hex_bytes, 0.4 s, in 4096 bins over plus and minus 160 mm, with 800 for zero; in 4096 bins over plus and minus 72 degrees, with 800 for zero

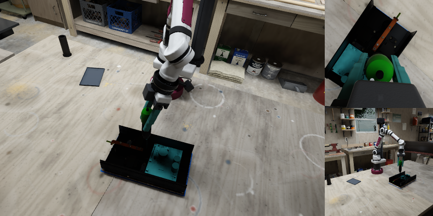R -12 480 401, -30 95 -8, -26 0 96, 37. Camera 1432, 6 72 69, 100 -8 0

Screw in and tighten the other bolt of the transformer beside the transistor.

8007FA806800800800BEE
